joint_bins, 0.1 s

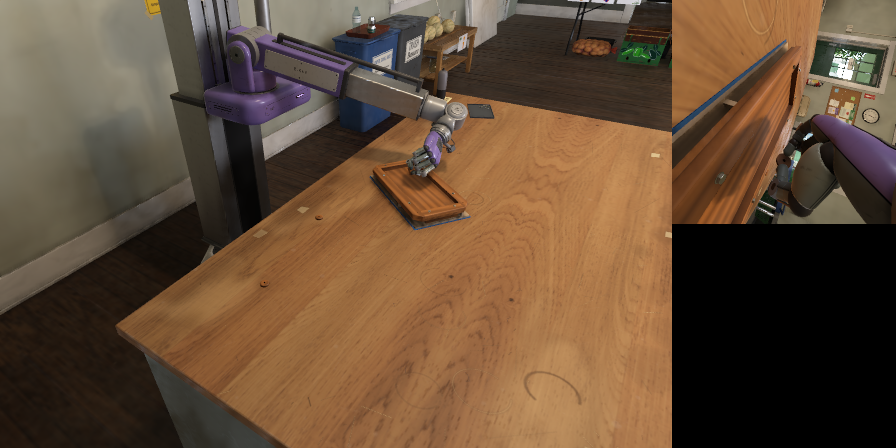R joints -13 77 221 -61 -103 39, 666 -33 67, -65 -57 -50, 67 -75 -1, 0, tips 18 34 104, 19 63 105, 7 33 71, -8 29 64, -17 31 57. Torso joints 595. Base. Camera 1160 -1100 698, -47 67 -58, 82 57 -2

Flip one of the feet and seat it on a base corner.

130 126 134 124 129 123 0 128 128 128 128 128 128 128 128 128 128 128 128 128 128 128 128 128 128 128
